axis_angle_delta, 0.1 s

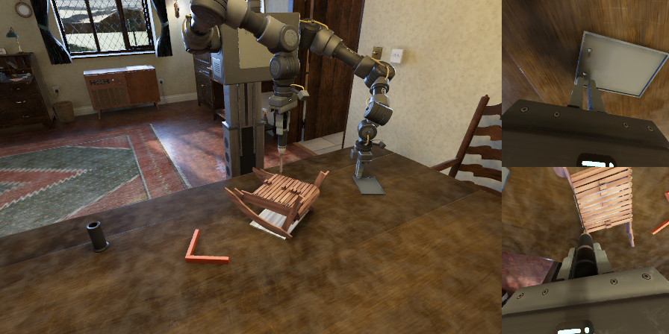R 475 -85 311, 1 0 -100, 50 -87 0, 31. L 463 321 31, -1 0 -100, 89 -46 -1, 9. Base. Camera 1287 -552 657, -81 34 -47, 40 92 -2

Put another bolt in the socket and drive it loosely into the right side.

right position: 0.0 0.0 0.1; gripper: 0.0
left position: -0.1 0.0 -0.5; rotation: 0.03 -0.86 -0.51 0.2; gripper: 1.0
base: 0.0 0.0 0.0
